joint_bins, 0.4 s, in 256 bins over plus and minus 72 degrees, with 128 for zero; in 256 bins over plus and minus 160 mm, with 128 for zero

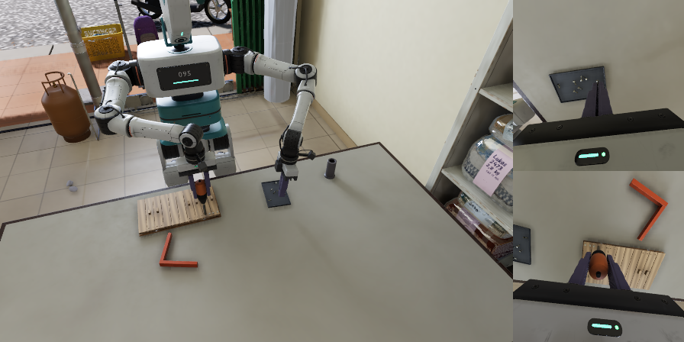R joints 87 10 -89 71 -93 89 -121, 520 -22 903, -1 0 -100, 3 -100 0, 38. L joints 89 49 -109 83 -82 65 117, 517 291 814, 2 -13 -99, 100 -7 3, 2. Torso joints 359. Base. Camera 1398 -36 1761, -73 18 -66, 26 97 -2

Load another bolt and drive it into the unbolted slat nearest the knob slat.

129 128 128 129 128 129 128 55 123 135 135 136 140 115 61 0 124 128 128 128
